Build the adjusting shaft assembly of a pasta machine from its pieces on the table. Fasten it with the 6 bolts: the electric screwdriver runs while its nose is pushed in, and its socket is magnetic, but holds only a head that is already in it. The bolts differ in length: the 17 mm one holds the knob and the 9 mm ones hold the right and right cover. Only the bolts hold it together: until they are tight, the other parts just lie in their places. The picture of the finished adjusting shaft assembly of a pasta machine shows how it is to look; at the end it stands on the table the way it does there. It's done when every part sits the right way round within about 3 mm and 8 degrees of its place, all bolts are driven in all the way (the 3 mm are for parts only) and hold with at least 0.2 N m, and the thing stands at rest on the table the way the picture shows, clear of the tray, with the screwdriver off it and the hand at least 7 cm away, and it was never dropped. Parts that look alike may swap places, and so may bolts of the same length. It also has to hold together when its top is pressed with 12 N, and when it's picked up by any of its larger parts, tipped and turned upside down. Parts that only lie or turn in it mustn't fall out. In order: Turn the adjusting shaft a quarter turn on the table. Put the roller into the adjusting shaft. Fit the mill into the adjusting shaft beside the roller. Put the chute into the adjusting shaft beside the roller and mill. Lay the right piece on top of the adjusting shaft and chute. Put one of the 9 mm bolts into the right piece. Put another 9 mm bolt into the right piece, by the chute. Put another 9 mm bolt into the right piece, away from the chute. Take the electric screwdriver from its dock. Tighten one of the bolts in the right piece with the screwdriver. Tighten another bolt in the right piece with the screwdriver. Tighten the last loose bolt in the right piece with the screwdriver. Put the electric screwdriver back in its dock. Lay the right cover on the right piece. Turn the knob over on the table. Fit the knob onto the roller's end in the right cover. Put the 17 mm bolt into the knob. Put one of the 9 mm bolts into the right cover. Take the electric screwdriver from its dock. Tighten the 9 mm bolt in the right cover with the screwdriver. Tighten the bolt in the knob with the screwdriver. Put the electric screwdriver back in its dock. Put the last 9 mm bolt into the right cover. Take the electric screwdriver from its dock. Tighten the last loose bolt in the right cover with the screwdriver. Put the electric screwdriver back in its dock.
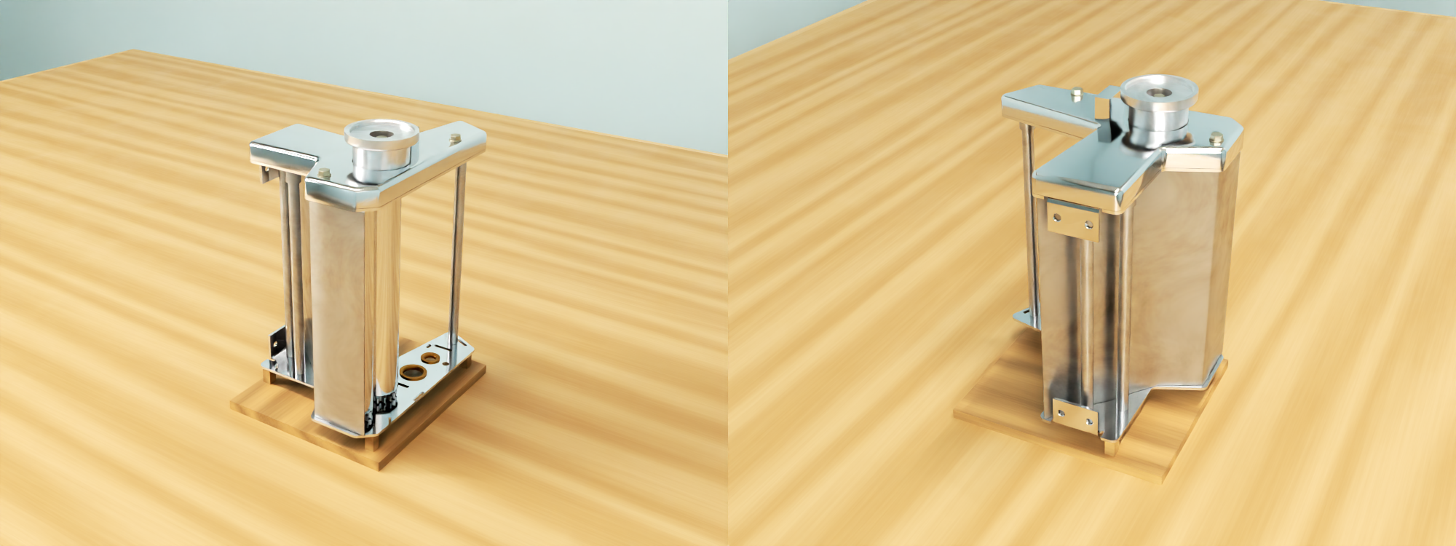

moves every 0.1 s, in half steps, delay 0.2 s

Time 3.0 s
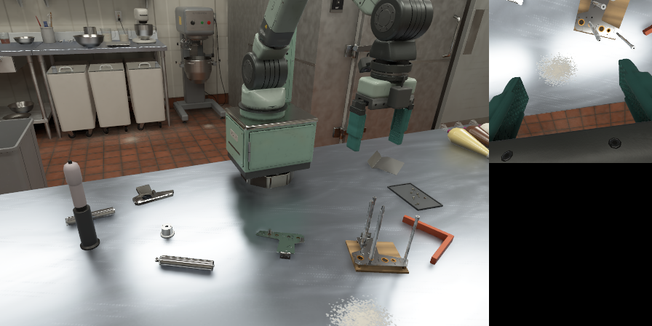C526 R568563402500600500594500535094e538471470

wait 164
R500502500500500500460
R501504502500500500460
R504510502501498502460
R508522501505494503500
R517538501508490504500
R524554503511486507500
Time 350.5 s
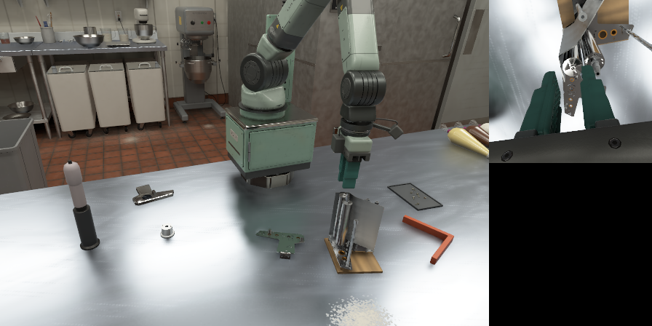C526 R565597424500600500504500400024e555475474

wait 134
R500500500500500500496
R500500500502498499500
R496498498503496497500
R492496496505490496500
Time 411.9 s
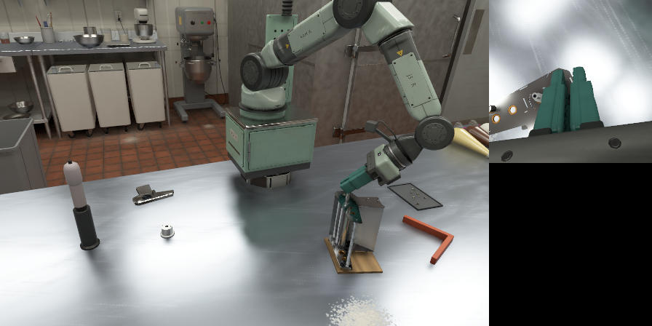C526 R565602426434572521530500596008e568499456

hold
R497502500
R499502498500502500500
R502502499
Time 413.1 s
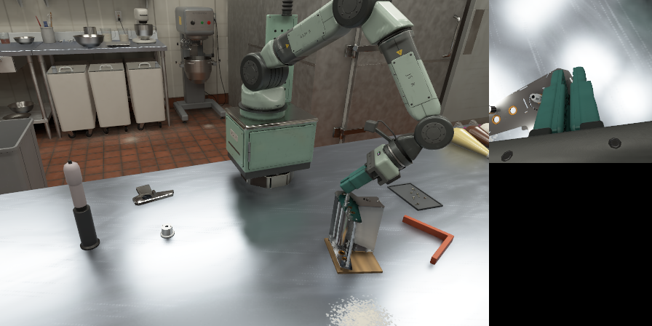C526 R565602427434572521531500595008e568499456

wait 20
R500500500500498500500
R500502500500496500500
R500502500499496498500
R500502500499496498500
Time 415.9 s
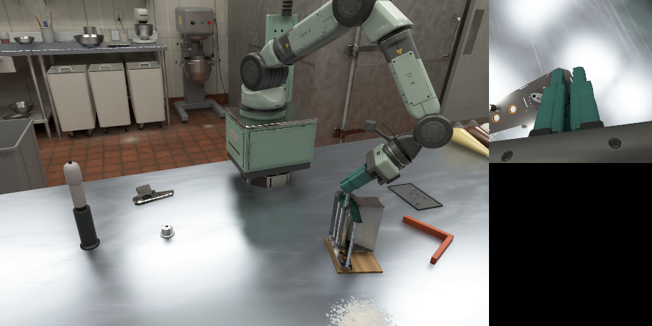C526 R565602427434573519528500596008e568499457

R501500502499502498500
R501500502499504498500
R501502502500506500500
R500502500500506500500
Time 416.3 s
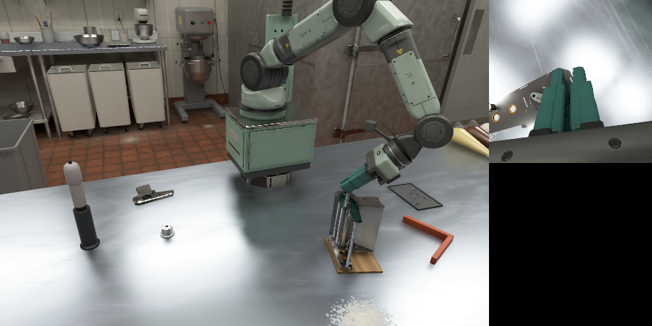C526 R565602427434573520529500596008e568499457

R500502500500504500500
R500500500500504500500
R500500500500504500500
R501500502500504500500
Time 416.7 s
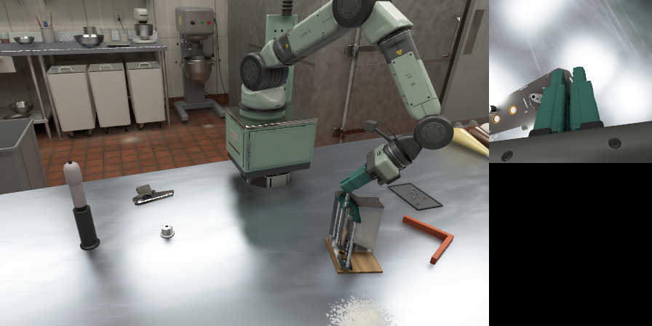C526 R565602427435573522532500595008e568499456

R501502502
hold
hold
R498500501500498500500
R498500501500496500500
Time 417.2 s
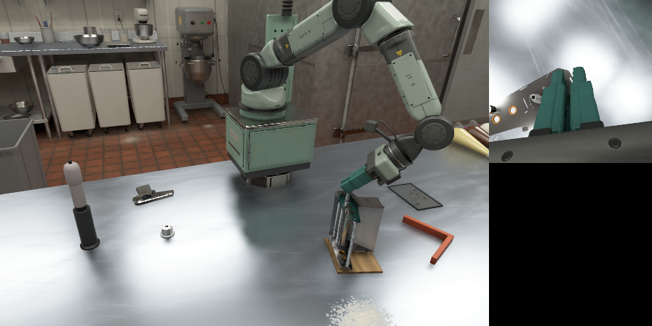C526 R565602427435573523534500594008e568499456

R499502498502496499500
R499502498502496499500
hold
R500500500
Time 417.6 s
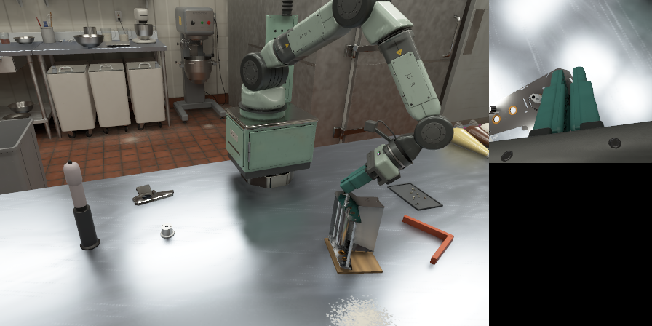C526 R565602427435573522531499595008e568499456

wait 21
R499502498499496498500
R499502498499494498500
R502502499
R502502499500498500500
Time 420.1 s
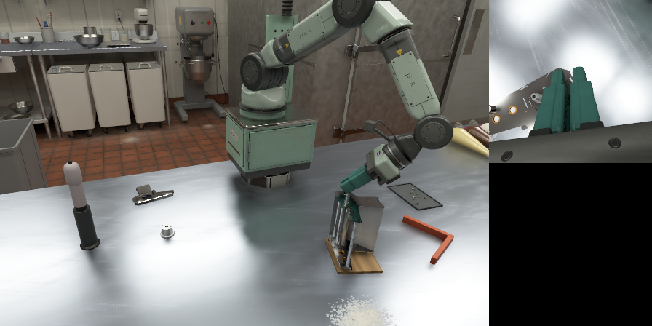C526 R565602427435573521530500595008e568499456

R503502500500498500500
R501500502
hold
R498502501500502500500
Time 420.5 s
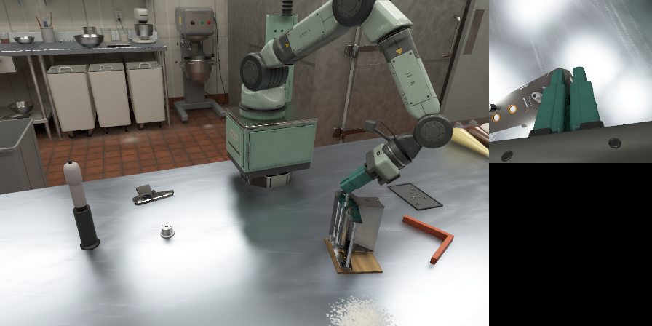C526 R565602426434573519528500596008e568499457

R500502500500504500500
R499502498500504500500
R502502499500504500500
R502500499500504500500
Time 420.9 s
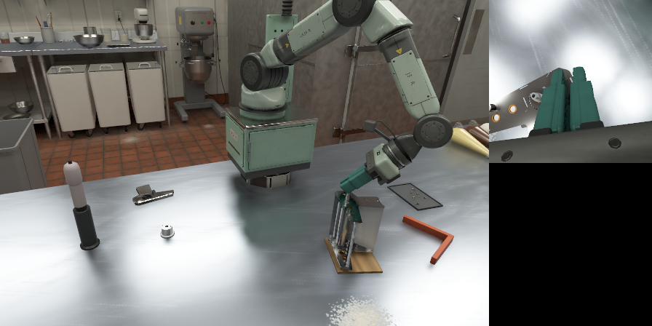C526 R565602427435573520529500596008e568499457

R503502500500504500500
R501500502499504498500
R501500502499504498500
R500502503
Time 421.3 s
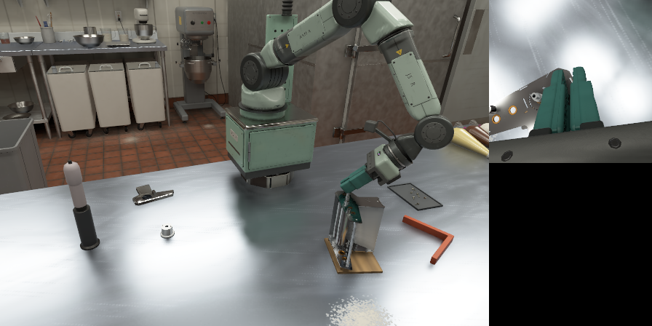C526 R565602427435573522531499595008e568499456

R498500501
R497500500
R499502498500498500500
R500502497500496500500
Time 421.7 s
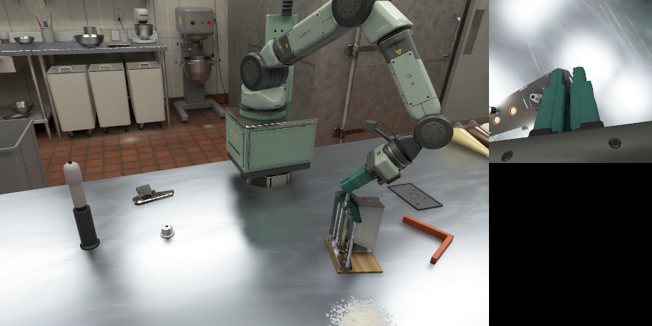C526 R565602427436573522533500595008e568499456

R502500499500496500500
R502500499500496500500
R500502500
hold
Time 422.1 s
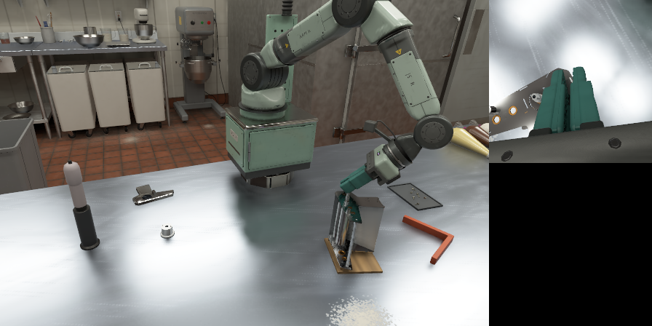C526 R565602427435573521531500595008e568499456

hold
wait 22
R500500500499498498500
R500500500499496498500
R500502500500496500500
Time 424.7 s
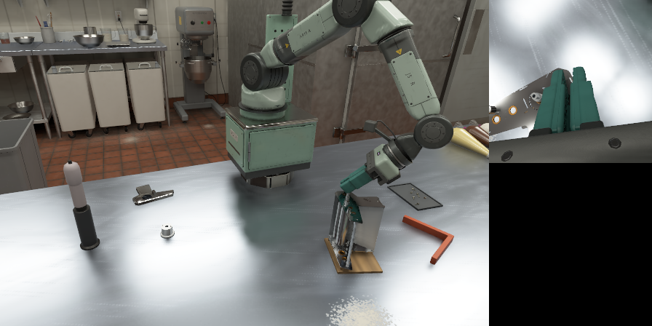C526 R565602427435573521530500595008e568499456

hold
R497500500500498500500
hold
R499502498500500500500
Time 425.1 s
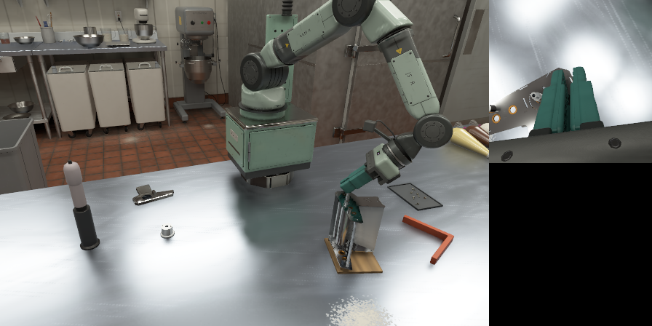C526 R565602427435573519528500596008e568498457

R500502500500502500500
R503502500500504500500
R503502500500506500500
R501500502500506500500
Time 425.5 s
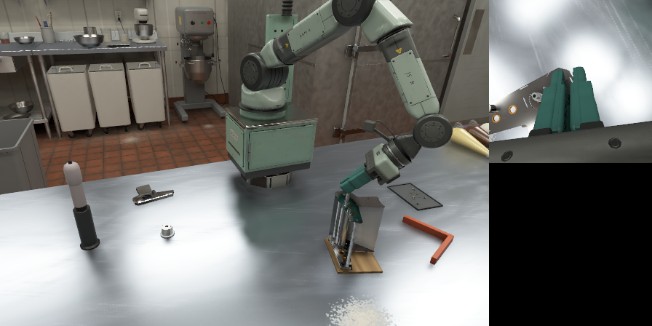C526 R565602426435573519528500596008e568498457

R501500502499506498500
R500500503499506498500
R500502503500504500500
R498500501500504500500
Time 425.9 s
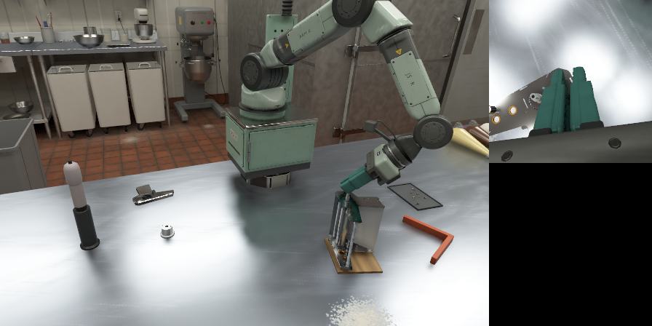C526 R565602427436573522532500595008e568499456

hold
R499502498
R502502499501498502500
hold
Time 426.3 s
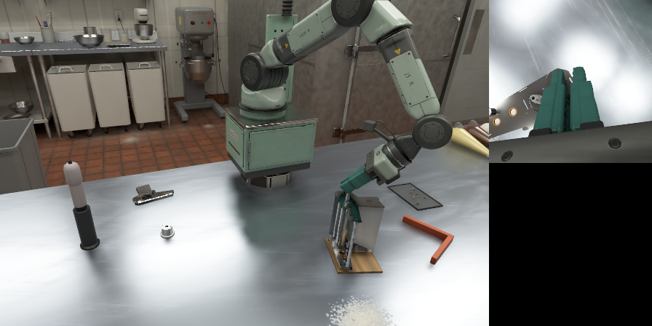C526 R565602427437574523534500594008e567499456

R501500502500496500500
R500500500499494498500
hold
R500502500500498500500
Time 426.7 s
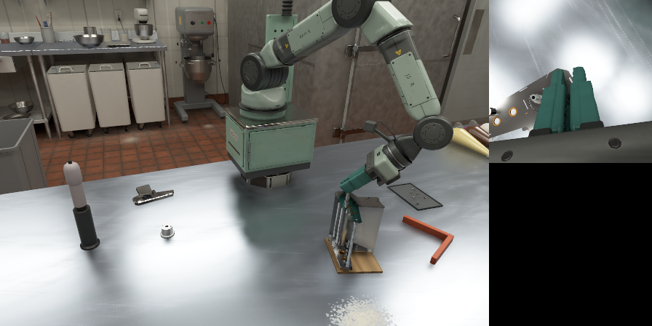C526 R565603427436573523533500594008e568499456

hold
hold
hold
hold
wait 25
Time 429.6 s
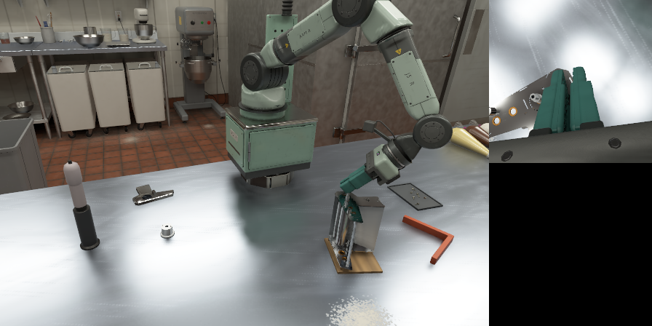C526 R565603427435573521531500595008e568499457

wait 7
R500500500500502500500
hold
R499500498500502500500
hold
hold
R500500500
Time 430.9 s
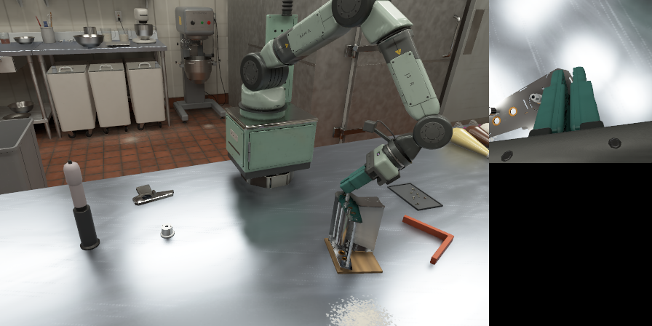C526 R565603427436573522532500595008e568499456

hold
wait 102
R500502500500502500515
R500502500500502500508
hold
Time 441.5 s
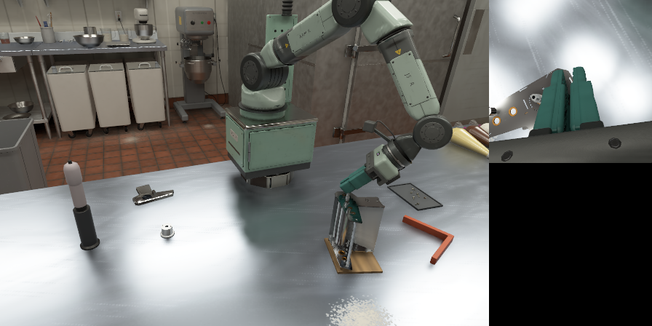C526 R565603427436573522532500595008e568499456

hold
R500498500
R500494500
R498490501
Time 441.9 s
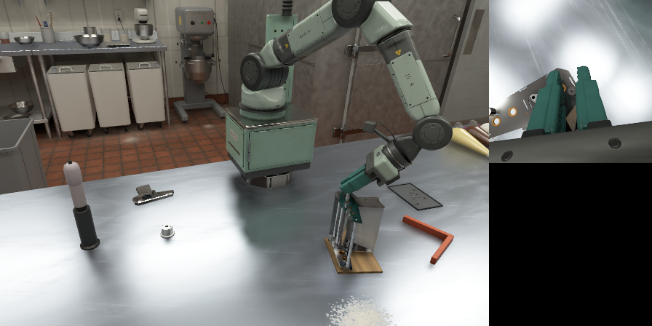C526 R565603427436573522533500594016e568499456

R498480501
R500470500
R503462500
R503462500
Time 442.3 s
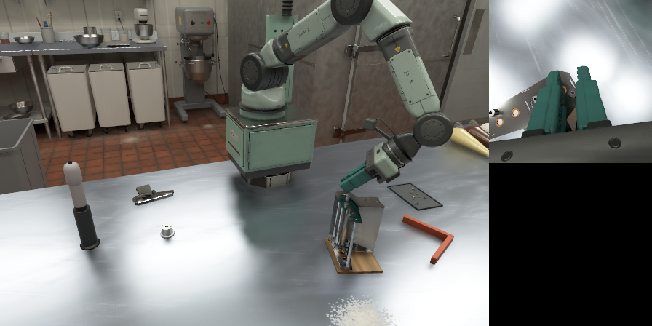C526 R565600427436574522533500594016e567497457

R500470500
R499478498
hold
R500496500
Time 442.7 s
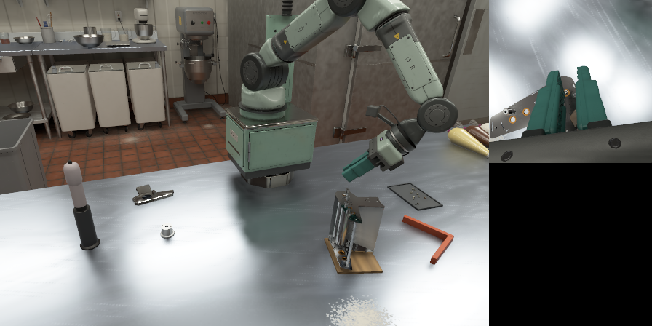C526 R565593427436574522533500594016e565493459

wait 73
R500500500500500500540
R501500502500498500540
R504500502500498500540
R515502508500498497540
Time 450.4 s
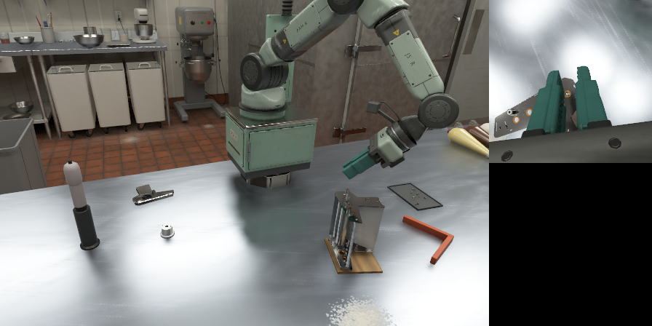C526 R565591427436573522533500594016e564492460

R527504516499496496540
R543504526499492493540
R561504535497490490532
R570506543497488487500
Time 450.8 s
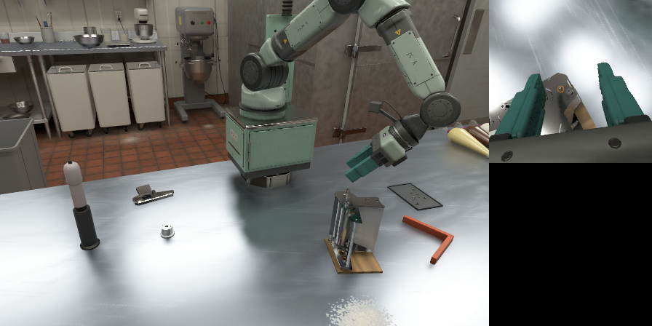C526 R568592429437575521531500595062e565492461

R574510550497486487500
R575516552497488487500
R574524550498488486500
R573532549501488486500
